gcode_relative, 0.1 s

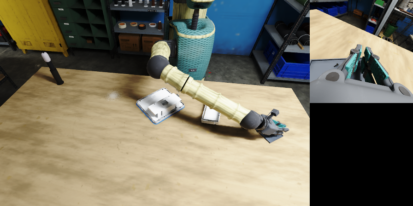R 820 290 48, -2 89 -45, 100 2 -1, 11. Base. Camera 1247 -363 750, -68 4 -73, 7 100 -1

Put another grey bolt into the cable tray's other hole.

G91 G1 X2.0 Y0.0 Z-4.0
